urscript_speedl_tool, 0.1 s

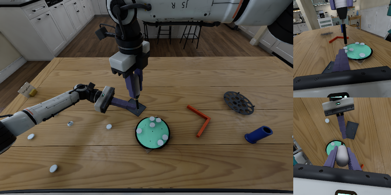R -41 313 295, 1 100 1, 51 -1 86, 33. L -64 455 319, 96 24 -18, -18 0 -98, 0. Base. Head 0 50. Camera 539, 0 77 64, 100 0 0

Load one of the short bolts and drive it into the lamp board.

speedl(in_tool([-0.162, -0.123, 0.067, 0.01, 0.00, -0.58]), a=5) # right
rq_move(255) # right
speedl(in_tool([0.007, 0.048, 0.064, 0.00, -0.22, 0.00]), a=5) # left
rq_move(254) # left
set_base([0.000, 0.000, 0.00])
set_head([0.00, 0.00])
